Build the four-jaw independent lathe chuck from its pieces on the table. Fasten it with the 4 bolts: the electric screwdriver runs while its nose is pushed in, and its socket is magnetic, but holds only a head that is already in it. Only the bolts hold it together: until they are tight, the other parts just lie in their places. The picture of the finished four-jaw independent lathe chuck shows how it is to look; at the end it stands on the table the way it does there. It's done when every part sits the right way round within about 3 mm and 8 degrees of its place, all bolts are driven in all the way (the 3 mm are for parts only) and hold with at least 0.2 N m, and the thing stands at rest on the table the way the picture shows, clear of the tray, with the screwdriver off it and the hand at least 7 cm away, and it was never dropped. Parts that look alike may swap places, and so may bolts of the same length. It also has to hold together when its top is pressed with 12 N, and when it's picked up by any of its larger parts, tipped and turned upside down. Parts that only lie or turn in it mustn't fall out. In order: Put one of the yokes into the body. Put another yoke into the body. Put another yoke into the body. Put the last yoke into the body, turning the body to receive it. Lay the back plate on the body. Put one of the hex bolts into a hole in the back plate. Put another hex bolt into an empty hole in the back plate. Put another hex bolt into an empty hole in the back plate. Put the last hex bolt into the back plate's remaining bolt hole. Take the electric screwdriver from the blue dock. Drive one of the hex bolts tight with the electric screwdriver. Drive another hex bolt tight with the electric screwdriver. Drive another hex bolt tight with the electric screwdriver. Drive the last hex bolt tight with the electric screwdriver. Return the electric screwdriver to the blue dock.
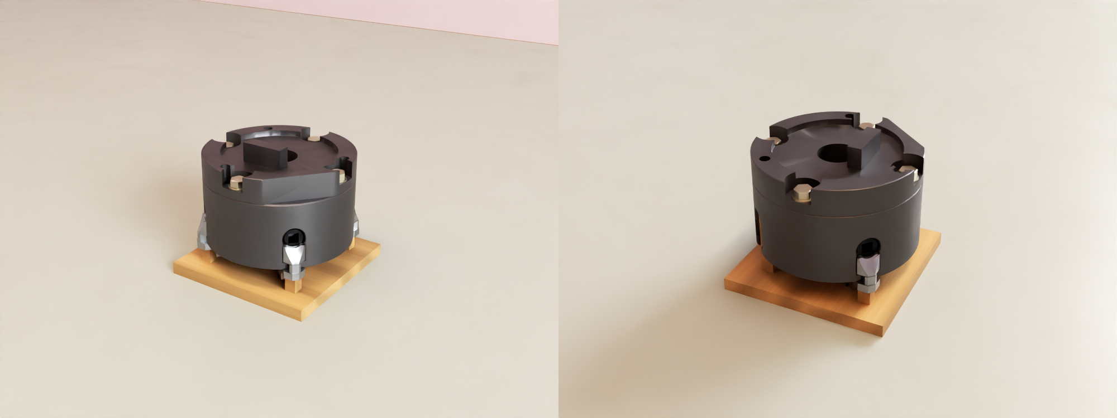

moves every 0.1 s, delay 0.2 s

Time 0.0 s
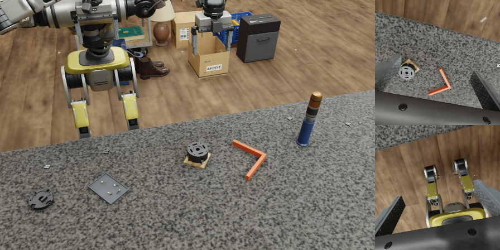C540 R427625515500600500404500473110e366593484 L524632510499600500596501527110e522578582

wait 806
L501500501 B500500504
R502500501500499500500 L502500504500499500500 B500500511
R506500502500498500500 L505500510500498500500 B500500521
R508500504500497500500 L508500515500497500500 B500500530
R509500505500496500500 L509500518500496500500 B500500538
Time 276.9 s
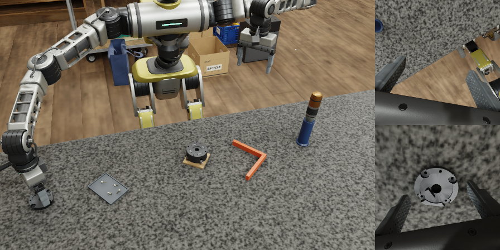C540 R390704409500600500434500575089e389633480 L562646504501600499414501551096e611600557

R500508499
hold
R501501500499499500503
R501500500499500500460
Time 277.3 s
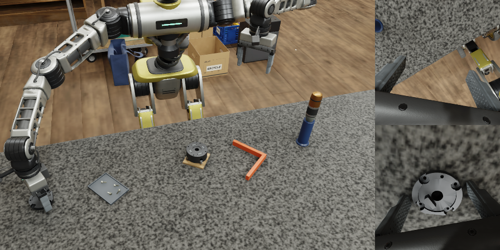C540 R390709409500600500434500575089e391636479 L562646504501600499414501551096e611600557

R500500500500500500460
R500500500500500500460
R500500500500500500490
R500500500500500500490
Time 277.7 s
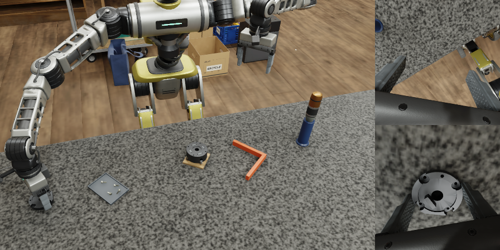C540 R390709409500600500434500575074e391636479 L562646504501600499414501551096e611600557

R500499500500500500490
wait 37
R500497500
R499489500
R502479502500501500500
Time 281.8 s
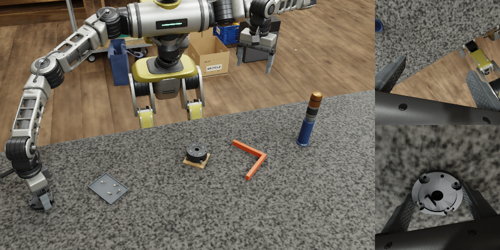C540 R390709409500600500434501575074e391636479 L562646504501600499414501551096e611600557

R516474508500506500500
R532476514500512500500
R541479517500515500500
R546482519501516500500
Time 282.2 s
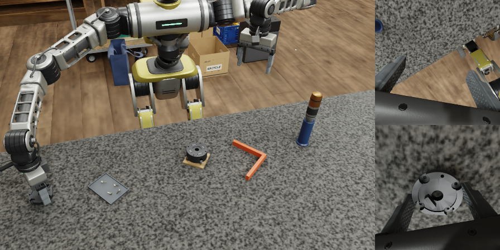C540 R395701411500600499438501579074e385632482 L562646504501600499414501551096e611600557

R548483521501517500500
R550484523500518500500
R550485523500518499500
R550487521500517499500
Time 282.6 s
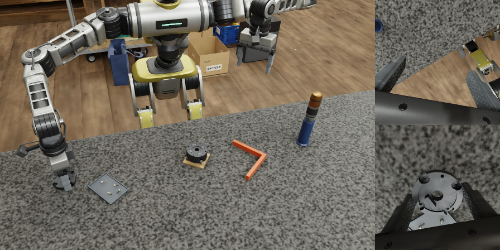C540 R412694418499600500456500590074e383630484 L562646504501600500414501551096e611600557

R549489520500517500500e511497491
R549490521500518500500
R549492522501518499500
R550494522501518499500
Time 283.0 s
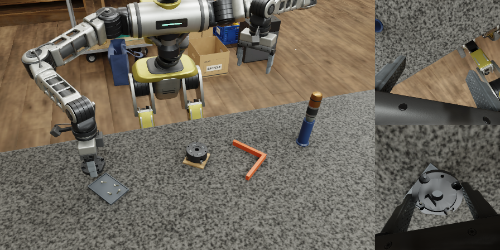C540 R435688429500600499484501599074e387629481 L562646504501600499414501551096e611600557

R551494523500518500500
R551494524500518500500
R551496524500518500500
R551499522500518500500
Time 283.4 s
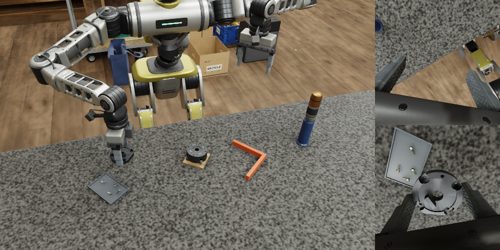C540 R454686437500600500507500600074e394631476 L562646504501600500414501551096e611600557

R552502521500518500500e538504486
R552503521500518499500
R552502521500518499500
R551501521500518500500
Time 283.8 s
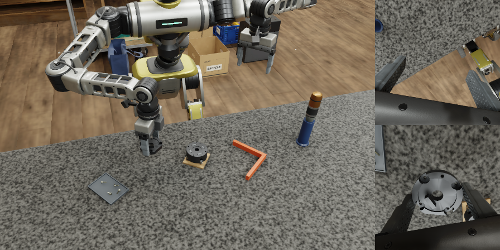C540 R480686448500600500537500593074e413633469 L562646504501600499414501551096e611600557

R548502519500517500500
R542504517500515500500
R531504513500511500500
R520503508500507499500
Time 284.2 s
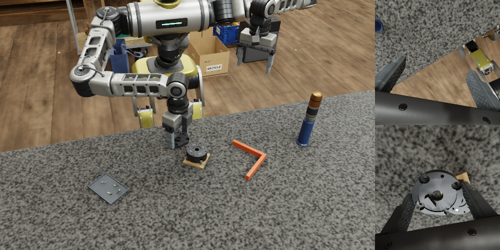C540 R499687455500600500557500582074e427635467 L562646504501600499414501551096e611600557

R509501504500504499500
hold
hold
hold
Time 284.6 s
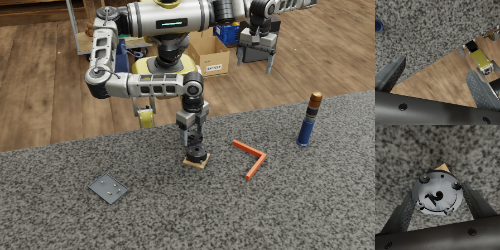C540 R508688459500600500566500575074e436637467 L562646504501600499414501551096e611600557

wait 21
R502501498
R507507493
R510513490
R509516491
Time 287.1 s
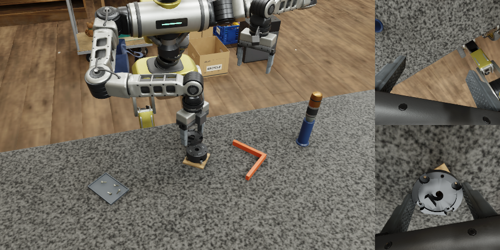C540 R509688459500600500567500575074e436637467 L562646504501600499414501551096e611600557

R507515494499500500500
R503509497
R501504499
R500501499
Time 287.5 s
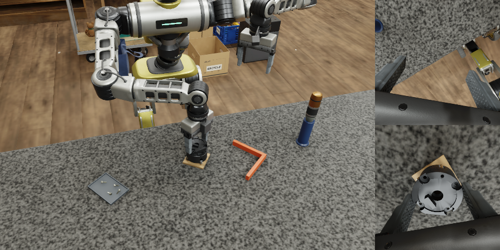C540 R512695455500600500567500575074e441639468 L562646504501600499414501551096e611600557

R500501499
hold
R501500499
hold
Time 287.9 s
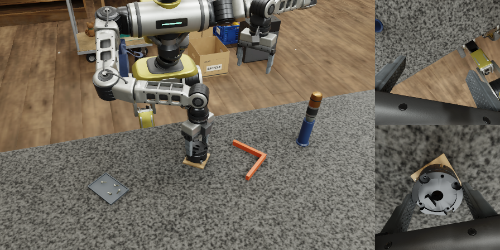C540 R512696455500600500567500575074e441640468 L562646504501600499414501551096e611600557

R502500500
R502501501
R501501501
R500501502
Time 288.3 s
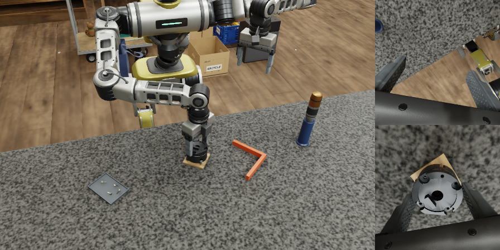C540 R513696455500600500567501575074e442640468 L562646504501600499414501551096e611600557

R499501502500499500500
R499501501
R499500500501499500500
R499500499
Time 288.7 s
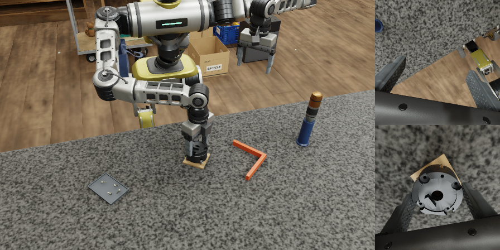C540 R512697455500600499566501575074e441640468 L562646504501600499414501551096e611600557

R500501498500501500500
R500501498500502500500
R501501498500502500500
R501501499
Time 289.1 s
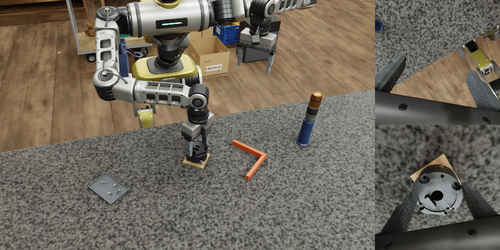C540 R512697455500600500567500575074e441640468 L562646505501600499414501551096e611600557

R500502500500500500500
hold
hold
hold
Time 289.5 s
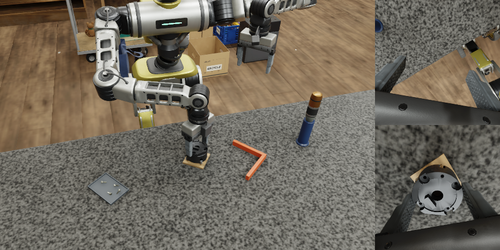C540 R512697455500600500567500574074e442640468 L562646504501600499414501551096e611600557

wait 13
R500502500500500500518
hold
hold
hold
hold
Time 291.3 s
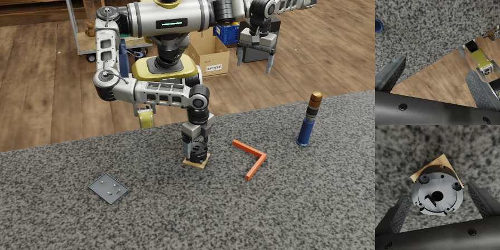C540 R512697455500600500567501574092e442640468 L562646504501600499414501551096e611600557

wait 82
R500496500
R501486500
R497479498500504500490
R486479494501513499500
R475483489502522499485
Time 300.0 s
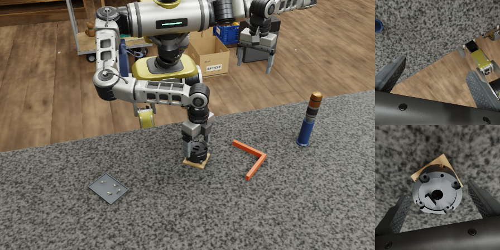C540 R513694455500600499567500574092e441638468 L562646504501600499414501551096e611600557

R470486485502528499500
R468489484503531500488
R466492484503532500500
R466494484502531499487
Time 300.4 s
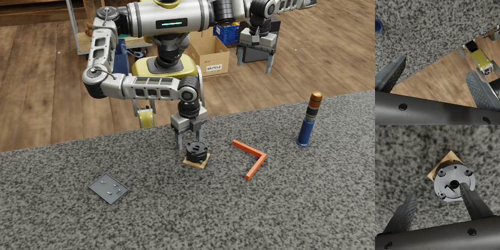C540 R502686450502600502588498547057e430636467 L562646504501600499414501551096e611600557

R465496485502531499500
R466498486503531500488
R468500486503531500500
R469502485502531500500
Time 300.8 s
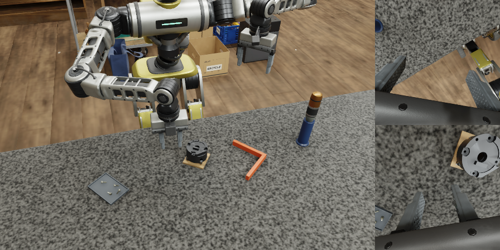C540 R487684443504600504600495501032e417636468 L562646504501600499414501551096e611600557

R468504484502531499500
R466507484502532499500
R466509484502532499500
R467510484502531500503
